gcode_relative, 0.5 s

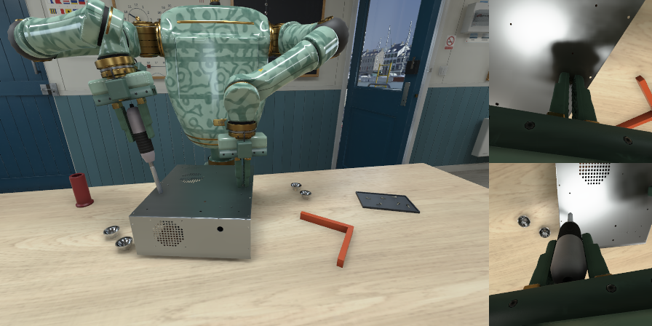R 463 -189 251, 1 17 -99, -1 99 17, 31. L 461 34 118, 0 0 -100, -1 100 0, 6. Base. Camera 981 -32 364, -93 13 -35, 14 99 -1

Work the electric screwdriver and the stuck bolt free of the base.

T1 G91 G1 X0.5 Y-1.4 Z0.7 A0.5 B0.3 C-0.2 S21.0
T2 G91 G1 X0.0 Y0.0 Z0.0 A0.0 B0.0 C0.0 S3.2
